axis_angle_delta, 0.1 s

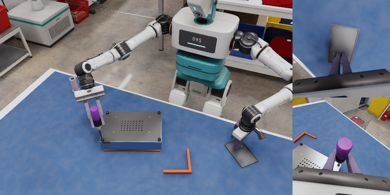R 750 -228 233, 48 52 -71, 74 -67 0, 36. L 419 355 16, -3 -5 -100, 93 -36 -1, 8. Base. Camera 1268 360 1111, -61 -38 -70, -49 87 -5

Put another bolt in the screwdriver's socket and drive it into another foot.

right position: -0.3 -0.1 0.0; gripper: 0.0
left position: -0.1 0.0 -0.3; rotation: -0.07 0.11 0.99 0.1; gripper: 0.8
base: 0.0 0.0 0.0
